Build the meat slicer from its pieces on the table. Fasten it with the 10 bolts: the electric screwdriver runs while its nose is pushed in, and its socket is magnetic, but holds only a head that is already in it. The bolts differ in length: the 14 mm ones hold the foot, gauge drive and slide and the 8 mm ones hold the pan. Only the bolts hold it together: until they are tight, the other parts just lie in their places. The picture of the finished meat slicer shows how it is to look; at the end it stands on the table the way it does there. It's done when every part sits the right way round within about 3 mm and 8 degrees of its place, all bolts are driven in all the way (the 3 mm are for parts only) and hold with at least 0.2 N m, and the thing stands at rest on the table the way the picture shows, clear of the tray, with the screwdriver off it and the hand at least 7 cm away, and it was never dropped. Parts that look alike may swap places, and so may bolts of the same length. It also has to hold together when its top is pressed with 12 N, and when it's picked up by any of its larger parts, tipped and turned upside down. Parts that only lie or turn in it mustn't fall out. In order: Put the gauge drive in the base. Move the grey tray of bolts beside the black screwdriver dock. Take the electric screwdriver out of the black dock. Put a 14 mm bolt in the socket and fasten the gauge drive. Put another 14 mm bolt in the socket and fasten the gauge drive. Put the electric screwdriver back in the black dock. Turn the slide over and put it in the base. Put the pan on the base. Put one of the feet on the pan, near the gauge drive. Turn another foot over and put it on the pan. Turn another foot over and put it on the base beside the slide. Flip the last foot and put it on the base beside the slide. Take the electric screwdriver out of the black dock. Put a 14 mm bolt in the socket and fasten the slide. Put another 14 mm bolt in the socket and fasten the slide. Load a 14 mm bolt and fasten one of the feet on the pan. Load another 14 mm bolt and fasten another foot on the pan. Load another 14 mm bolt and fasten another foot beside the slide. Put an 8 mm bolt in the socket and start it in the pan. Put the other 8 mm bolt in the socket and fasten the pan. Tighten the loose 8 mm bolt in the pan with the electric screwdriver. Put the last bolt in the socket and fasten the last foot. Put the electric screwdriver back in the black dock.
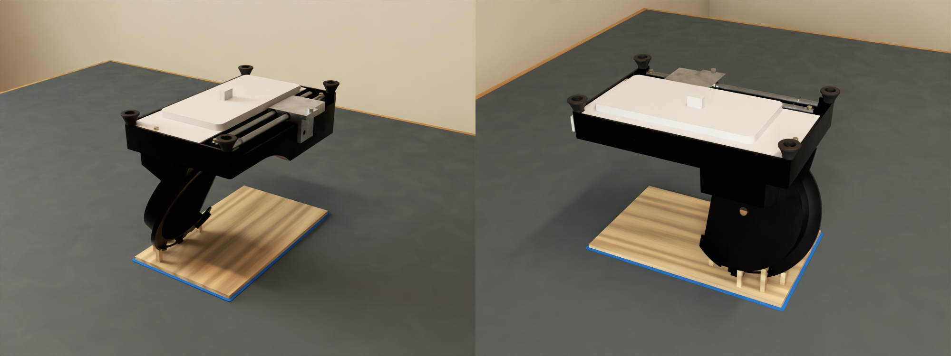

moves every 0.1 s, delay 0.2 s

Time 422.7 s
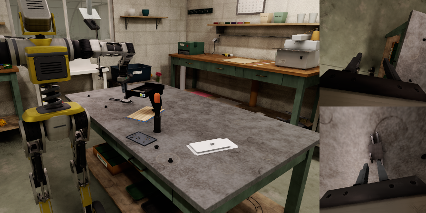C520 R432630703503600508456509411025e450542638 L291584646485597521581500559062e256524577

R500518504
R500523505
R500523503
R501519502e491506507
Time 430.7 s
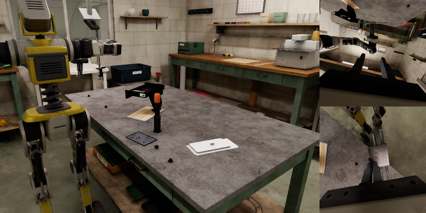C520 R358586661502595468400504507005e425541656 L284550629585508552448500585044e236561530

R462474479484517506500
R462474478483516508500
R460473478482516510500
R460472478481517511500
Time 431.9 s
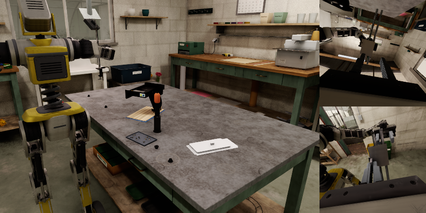C520 R307549634432529433430500572005e413550659 L283548629581499558442500581044e237566527

R487489494493506510500
R493493496496503506500
hold
hold
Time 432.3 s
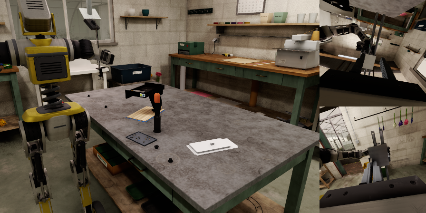C520 R298541630419502441441501581005e412558657 L283548629581499558442500581044e237566527

R500500500
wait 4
R500499500500500501500
R501499500 B500500496
R503500502500501501500 L503500502500501500500 B500500490
R507500504500502500500 L506500505500502500500 B500500483
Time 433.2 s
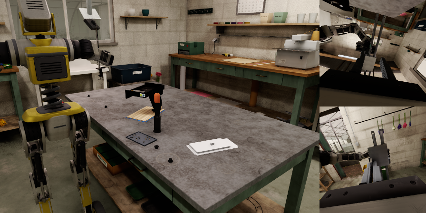C520 R297541630419500441441501581005e411559657 L283548629581499558442500581044e237566527

R509499505500503500500 L508500507500503500500 B500500477
R509499506500503501500 L509500507500503500500 B500500471
R508499505500502501500 L509500506500502500500 B500500465
R508500504500502500500 L509500506500502500500 B500500460
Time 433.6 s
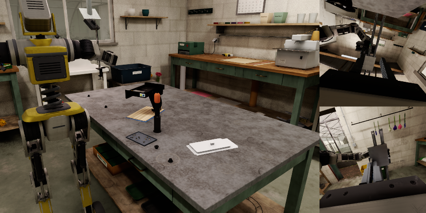C520 R303541634415500448448501585005e420559653 L289548634585499552448500585044e237566536

R508499504500503500500 L508500505500503500500 B500500455
R508499504 L509500505500503500500 B500500449
R509499503500502501500 L509500505500502500500 B500500444
R509500502500502501500 L509500503500502500500 B500500440
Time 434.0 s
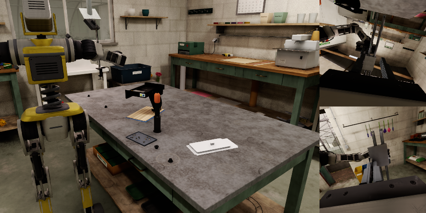C520 R318541642407500462462501593005e437558643 L304548644593499537463500593044e239567555

R508499501500502500500 L508499502500502500500 B500500436
R507499501500502500500 L507499502500502500500 B500500431
R506499501500502500500 L507500502 B500500428
R506500501500502501500 L507500501500501500500 B500500425
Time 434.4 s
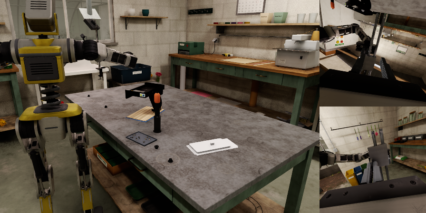C520 R341541648401500483483501599005e457558624 L327548653599499516484500599044e245567581

R505499500 L506500501500502500500 B500500423
R504499499501501500500 L505500500 B500500421
R504499499 L504500500 B500500419
R503499499500501500500 L503500499500501500500 B500500417
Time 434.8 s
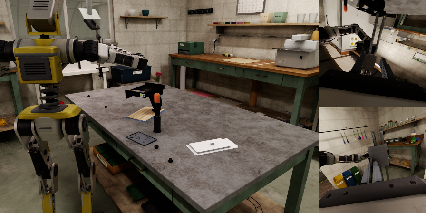C520 R368541649400499509509501600005e474557597 L356548658600499491509500600044e259567608

R503500499 L503499499 B500500417
B500500417
L501500500 B500500417
L500500500 B500500417
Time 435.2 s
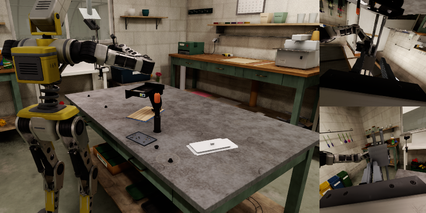C520 R395541643406500535535501594005e484556564 L386548654593499464536500593044e280568631

L499500500 B500500419
R499499501 L498500500 B500500421
R497499501 L497500501500499500500 B500500422
R497499502 L497500502 B500500425
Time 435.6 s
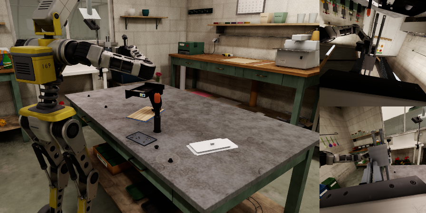C520 R419541630418500558558501582005e485557531 L413548644581499442558500581044e304567648

R497499502501499500500 L497500502500499500500 B500500428
R497499503501498500500 L496500503500499500500 B500500432
R496499504 L495500504500498500500 B500500435
R496499505500499500500 L495500504 B500500439
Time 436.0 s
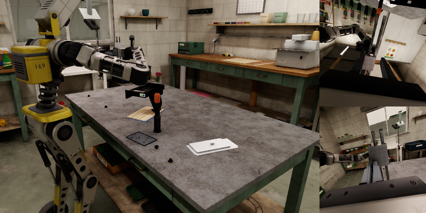C520 R436541615433500575575501567005e479557504 L434548629567499425575500567044e328568658

R496499505500498500500 L495500505500498500500 B500500444
R496500506501498500500 L495500506500498500500 B500500449
R495500507501498500500 L495500507500498500500 B500500454
R495499507500498500500 L494499507500498500500 B500500460
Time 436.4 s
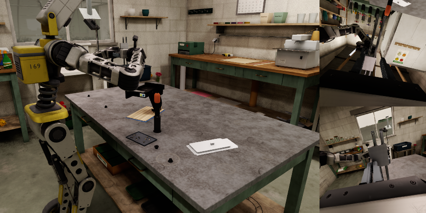C520 R447541601446500584584501554005e470557485 L446548615554499416584500554044e347568662

R496499507500498500500 L494499508500498500500 B500500465
R496499508501497500500 L494500508500497500500 B500500471
R496499508501497500500 L494501508500497500500 B500500477
R495499509500498500500 L494500509500498500500 B500500483
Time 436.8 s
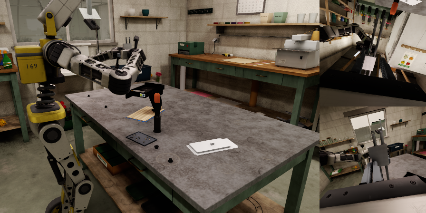C520 R452541592455500589589500545005e462558475 L453548607545499411589500545044e359567664

R495500509500498500500 L494499509500498500500 B500500489
R495500509500497500500 L494500509500497500500
R496499509501497500500 L495501509500497500500e488496504
R496499508501498500500 L495500507500498500500
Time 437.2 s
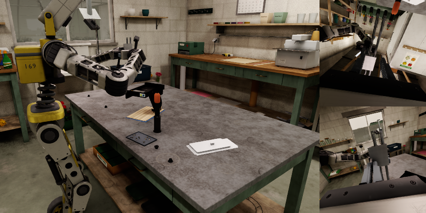C520 R452541591456500590590501544005e460559473 L453548605544499410590500544044e361567665

L497499504
R499499501
L500500500
R499499500500499500500
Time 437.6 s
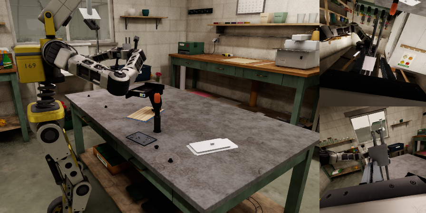C520 R451541594453500588588500547005e461560477 L452548608547499411589500547044e357566667

hold
hold
hold
hold
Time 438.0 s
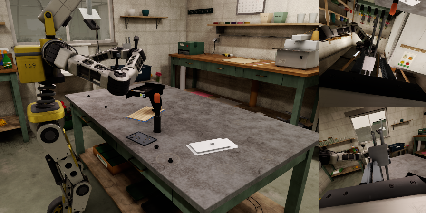C520 R451541594453500588588501547005e461560477 L452548608546499411589500546044e357566667

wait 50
L501500498
L502500495
L504500490
L506500485499500500500
L507499484
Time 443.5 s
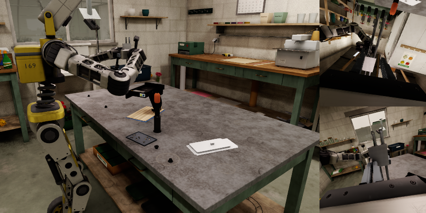C520 R451541594453500588588501547005e461560477 L452548607547499412588500547044e357566666

L506499486
L505500488
L504501491
L503500494500500500495
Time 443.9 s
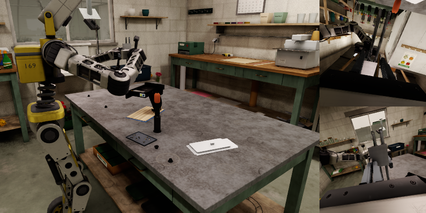C520 R451541594453500588588501547005e461560477 L455547600546499411589501546044e361567665

L502499496
hold
hold
L500500500500500500476
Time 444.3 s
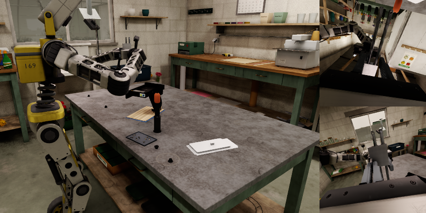C520 R451541594453500588588501547005e461560477 L456548598546499411589501546039e363567664

hold
R500500500
hold
L500500500500500500490
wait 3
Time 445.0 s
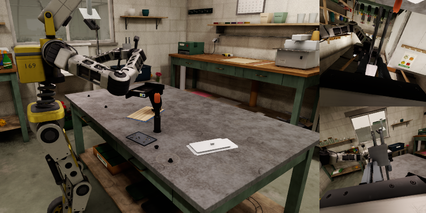C520 R451541594453500588588501547005e461560477 L457548598546499411589501546027e364567664

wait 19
R500500500500500500514
R500500500500500500503
R499500500500500500503
hold
R500500500
hold
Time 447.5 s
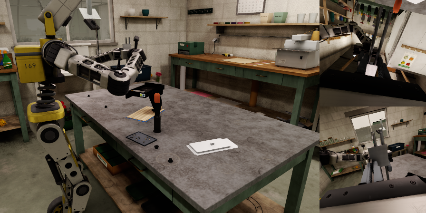C520 R451541594453500588588501547018e461560477 L457548598547499411589501547027e364567664

R500500499500500500505
R501500498
R503500495 L499499500
R506500489e495505493
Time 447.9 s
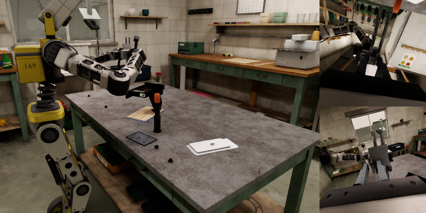C520 R451541594453500588588501547024e461560477 L457548598547499411589501547027e364567664

R508501482499499499500 L499500502
R511504475497497498500 L499501504501500500500
R512508472494494496500 L499504507504502502500
R510514472488489492500 L501511509509507504500
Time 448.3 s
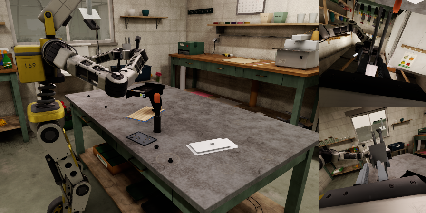C520 R454541588452501588588500548024e460561474 L456548598546499411589501546027e363567664

R508518473484485488500 L502520512515511506500
R508522473482482486500 L504526515520513507500
R507523473482481484500 L505528517523515508500
R507523473482481482500 L504529519525516507500
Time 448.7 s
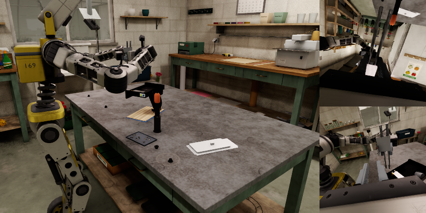C520 R458548575439524575577499563024e460555471 L457555603535518408594500535027e367563665

R509523473484481481500 L504529520525516505500
R510523473485481480500 L504529521525515503500
R511522472487481479500e506483508 L504529521526515502500
R511522472489481478500 L504528521526516500500e525478486
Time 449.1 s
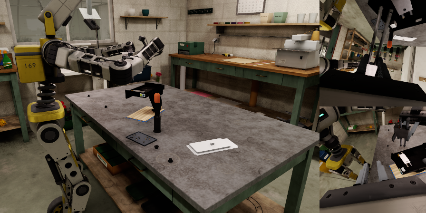C520 R462558563433558546556499583024e464549477 L459568612510554416599500511027e381553662

R513521472490482477500 L505527522526516498500
R513520473492481476500 L506526524526516497500
R514519474493481476500e498486491 L507527525525516496500
R515518475495482476500 L509526525525516494500
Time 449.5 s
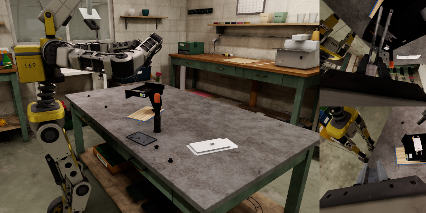C520 R467568551448584517530499595024e466542479 L461580622493583444599499487027e392544656

R514518476497482476500 L509526524524516492500
R514517478499482477500 L509524522522515491500
R513514481500484480500 L508520519519513491500
R509510486500489485500e492497483 L506513514514509493500
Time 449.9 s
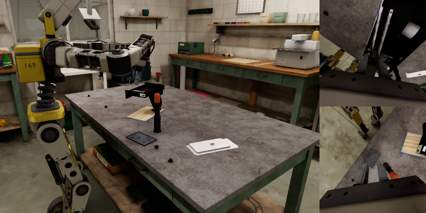C520 R473576540480598501501499600024e464539473 L464592633493598481593500463027e397541651

R504506492500494491500 L504508508508506496500
R502502497
R501500500500499499500
R500500500
